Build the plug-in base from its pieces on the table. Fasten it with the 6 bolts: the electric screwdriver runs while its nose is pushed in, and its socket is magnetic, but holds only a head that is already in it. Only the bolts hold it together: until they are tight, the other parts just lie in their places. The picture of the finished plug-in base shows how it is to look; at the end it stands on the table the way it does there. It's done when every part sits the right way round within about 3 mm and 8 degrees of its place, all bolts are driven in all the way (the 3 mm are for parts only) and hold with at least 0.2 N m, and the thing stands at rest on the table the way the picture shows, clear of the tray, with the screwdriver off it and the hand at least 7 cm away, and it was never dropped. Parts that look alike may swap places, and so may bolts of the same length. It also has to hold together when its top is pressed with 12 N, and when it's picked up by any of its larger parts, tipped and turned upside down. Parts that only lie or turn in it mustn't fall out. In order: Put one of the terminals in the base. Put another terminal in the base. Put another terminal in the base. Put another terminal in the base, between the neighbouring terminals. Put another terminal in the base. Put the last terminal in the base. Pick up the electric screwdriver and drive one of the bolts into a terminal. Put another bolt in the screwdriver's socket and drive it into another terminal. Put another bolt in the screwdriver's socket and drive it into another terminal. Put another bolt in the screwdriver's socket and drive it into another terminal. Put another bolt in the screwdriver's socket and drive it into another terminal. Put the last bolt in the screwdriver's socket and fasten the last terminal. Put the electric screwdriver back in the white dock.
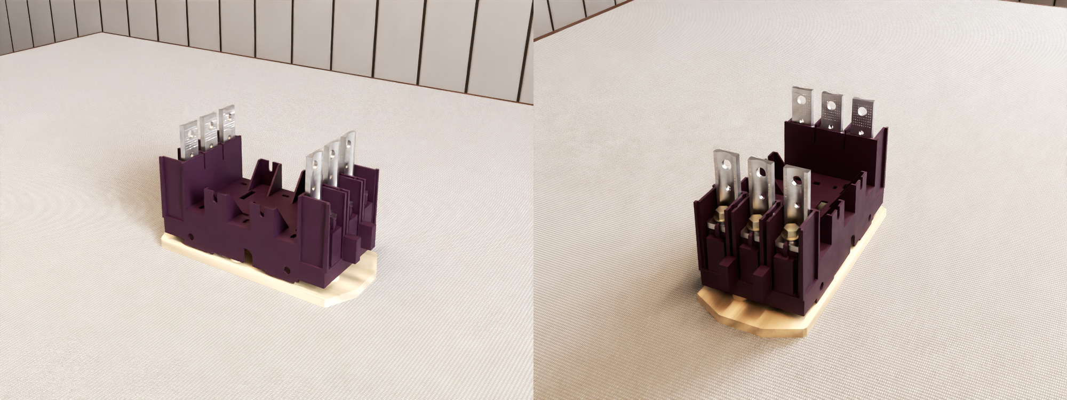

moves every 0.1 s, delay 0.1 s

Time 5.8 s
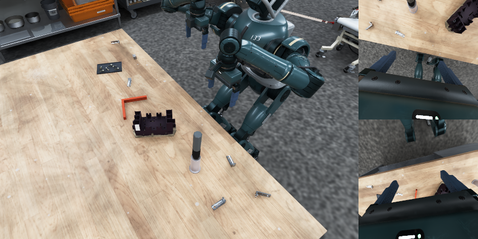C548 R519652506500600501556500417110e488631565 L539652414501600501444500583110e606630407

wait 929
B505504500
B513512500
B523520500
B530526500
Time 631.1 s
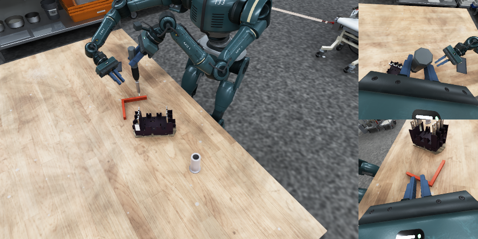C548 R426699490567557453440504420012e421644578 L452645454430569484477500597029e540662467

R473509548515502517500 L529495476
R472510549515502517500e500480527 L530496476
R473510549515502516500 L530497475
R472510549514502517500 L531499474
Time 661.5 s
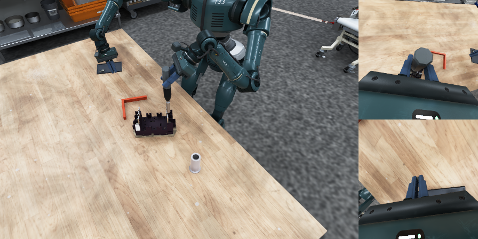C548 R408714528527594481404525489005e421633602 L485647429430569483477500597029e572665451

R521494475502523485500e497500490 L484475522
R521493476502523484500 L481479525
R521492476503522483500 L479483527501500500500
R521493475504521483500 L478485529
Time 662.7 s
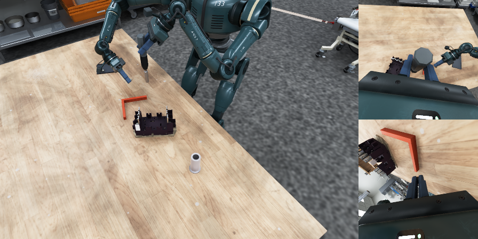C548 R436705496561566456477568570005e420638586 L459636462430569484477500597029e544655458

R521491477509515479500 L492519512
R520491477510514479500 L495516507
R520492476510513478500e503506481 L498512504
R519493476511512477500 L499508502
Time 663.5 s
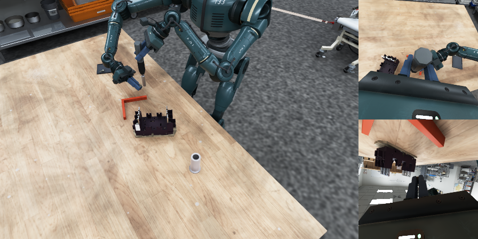C548 R453698476576536446544533583005e422645572 L455647468430570484477499597029e545661462

R512495486510506481500
R509496490508504486500
R505497494505503491500
R503499497503502495500
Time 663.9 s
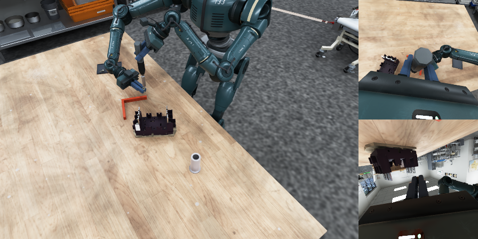C548 R458696469579523443557505582005e424649567 L455647468430570484477499597029e545661462

hold
R500500500500500499500
hold
hold
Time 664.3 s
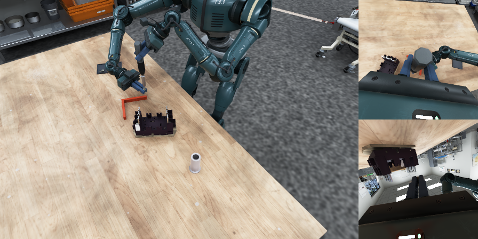C548 R459696469579521442559500581005e424650566 L455647468430570484477499597029e545661462

hold
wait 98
L500500500
L500502501
L500505501
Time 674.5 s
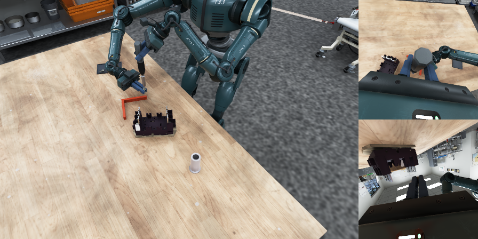C548 R459696469579521442559500581005e424650566 L455647468430570484477499597029e545661462

L499506501
L499506501
R500499500 L500506501
L501505500
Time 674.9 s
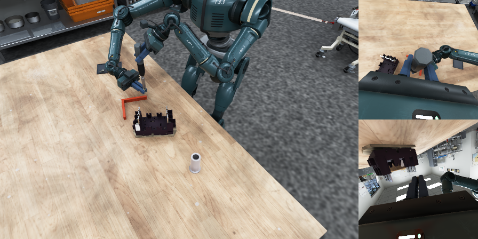C548 R459696469579521442559500581005e424650566 L454650468430570484477499597029e546663463

L500505500
L500505500
L500506500
L500505500
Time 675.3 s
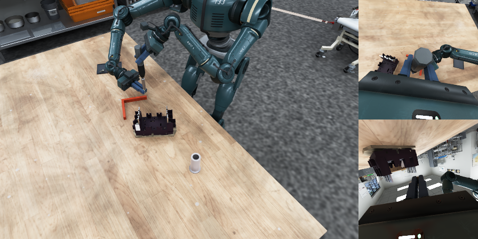C548 R459696469579521442559500581005e424650566 L454651468430569484477499597029e547664463

L500505500
hold
hold
hold
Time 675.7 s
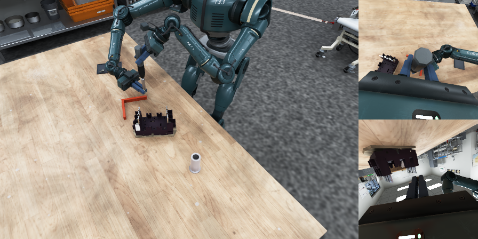C548 R459696469579521442559500581005e424649566 L454652468430569484477499597029e547665463

hold
hold
hold
hold
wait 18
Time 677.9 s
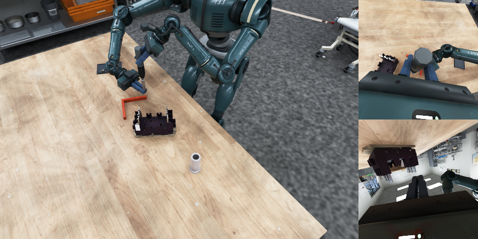C548 R459696469579521442559500581004e424650566 L454653468430569484477499597029e547665463

hold
hold
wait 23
R500499500500500500518
hold
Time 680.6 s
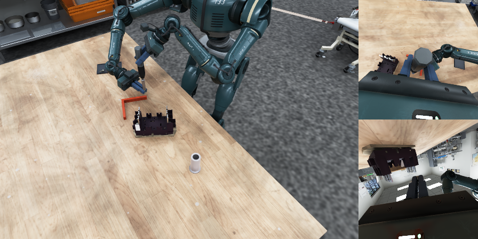C548 R459696469579521442559500581004e424650566 L454653468430569484477499597029e547665463

hold
hold
hold
hold
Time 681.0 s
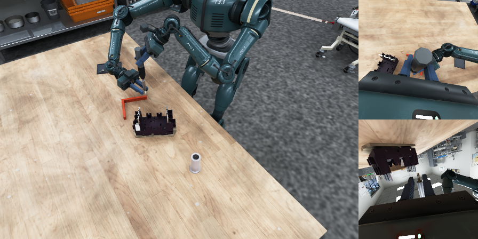C548 R459695468579521442559500581022e424649566 L454654468430570484477499597029e547665463

hold
hold
hold
hold
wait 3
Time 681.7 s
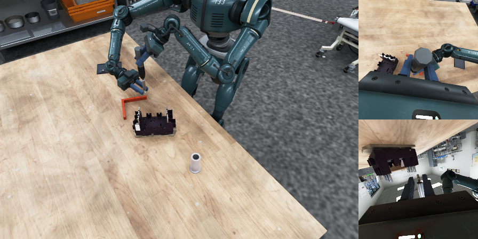C548 R459696469579521442559500581022e424649566 L454653468430570484477499597029e547665463

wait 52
R499500501 L500498500
R496500503 L500496500
R492499506500500502500 L500493500
R488499510500500504490 L501490500
R482500517500499509500 L503488498
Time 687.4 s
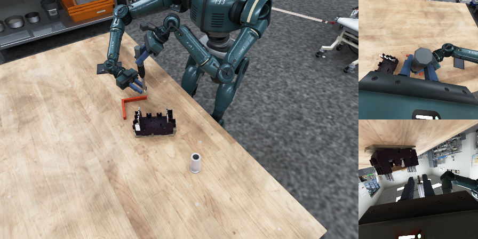C548 R456695470579522442559501581022e424649567 L454651468430570484477499597029e547664463

R475502524500497514500 L506487494
R469503530500495520500 L511488488
R466505534501494523500 L515489483
R464506538502493524500 L518491479499500501500
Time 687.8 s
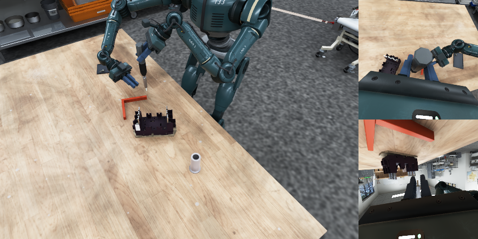C548 R445697481574540446553515584012e421642575 L458647464430570484477499597029e547662461

R462506539502492524500 L521493476
R462506539502491524500e498478520 L523496474
R463507538503490523500 L524497474e518504490
R463508538504489522500e500485517 L523498475
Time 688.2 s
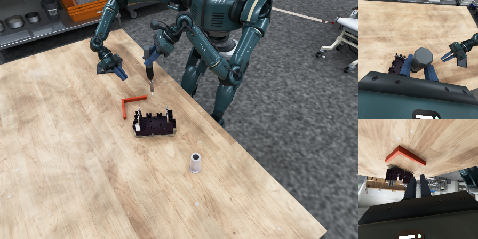C548 R429699498561566456535529589012e419633585 L467644454429569484477499597029e555662456

R462510539504489521500 L522500475
R462506539504488521500 L522498475499500501500
R461508541506488521500 L523502475
R460507540507487520500 L521504477
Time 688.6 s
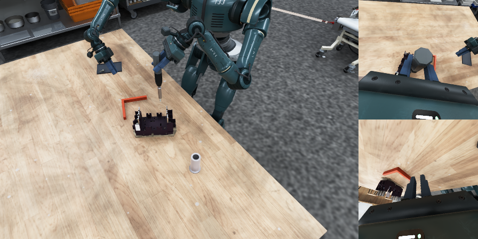C548 R412703515543585469509530595012e419628593 L477644443429568483477500597029e563664453

R461508539507486519500 L519507479
R462511538508486519500 L515510483
R464513537509486519500 L511511487
R467516533508487517500e501497503 L507511491
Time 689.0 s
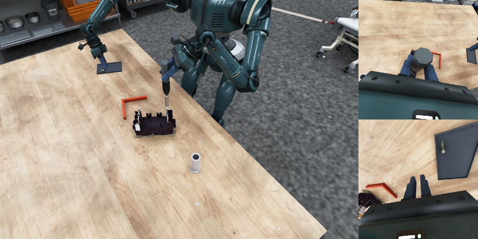C548 R395707531521597485482519597012e420626598 L484648435429568483477500597029e572666451

R471517528508488514500 L505508495e506507502
R478516520507491511500e499501497 L503505498
R485513513505493508500 L501504500
R492508506503496505500
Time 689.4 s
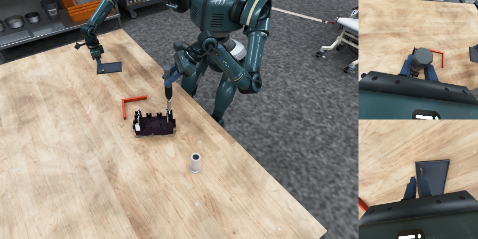C548 R384714542504600498465504593012e420627599 L486651433429568483477500597029e575669452

R497506503502498503500 L501500500
R499503501
hold
hold
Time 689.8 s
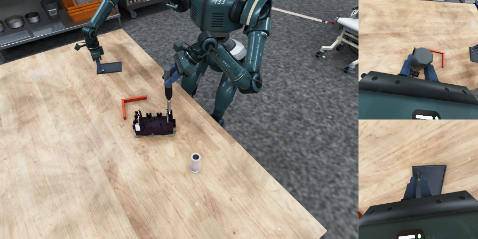C548 R382716543500600500462500592012e420627598 L486652433429568483477500597029e575669452

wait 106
R500501500500501500503 L500500501
R500502500500503500500 L500501501
R500505501499505500500 L500504500
R500508501499506500500 L500508501
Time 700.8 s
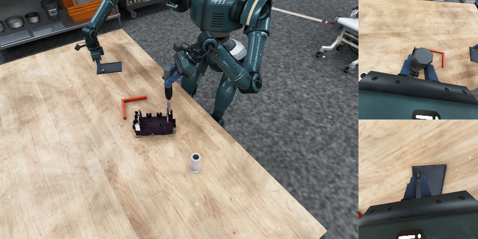C548 R382717543500600500464500593012e420627597 L486652433429568483477500597029e576669453

R499510501500506500503 L500512501
R499510500500504500494 L500514501
R499509500 L500513501500501500500
R500507499 L500510501
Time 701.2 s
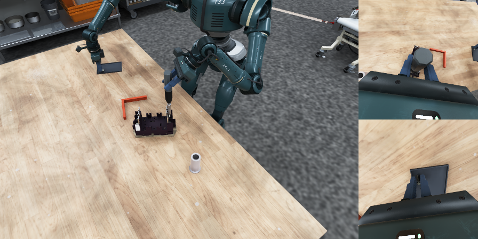C548 R382721543500600499471501596009e420628596 L486658433429568483477500597029e577672454

R501505499 L500508501
R501503500 L500506500
R500502500 L500504500
hold
